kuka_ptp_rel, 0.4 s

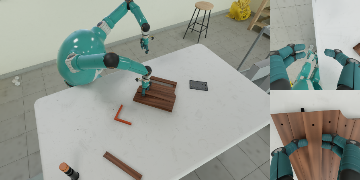R joints 141 40 -134 87 -50 50 142, 557 -107 33, -1 -2 -100, 6 100 -2, 30, tips 0 -25 129, 12 22 130, -12 22 130. L joints 143 92 -118 120 -76 73 -5, 440 300 122, 1 0 -100, 57 -82 0, 46, tips 0 32 129, 12 -31 131, -12 -31 131. Torso joints 374. Base. Camera 743 -926 1065, -20 61 -77, 95 30 -1

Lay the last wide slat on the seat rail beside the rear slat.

R: PTP_REL {A1 -0.45, A2 -0.04, A3 0.18, A4 -0.38, A5 0.24, A6 0.22, A7 -0.38}
R: GRIP(14.9)
R: SET_thumb({thumb_x 0.0, thumb_y -2.6, thumb_z 1.4})
R: SET_index({index_x 0.0, index_y 2.2, index_z 0.6})
R: SET_middle({middle_x 0.0, middle_y 1.9, middle_z 0.7})
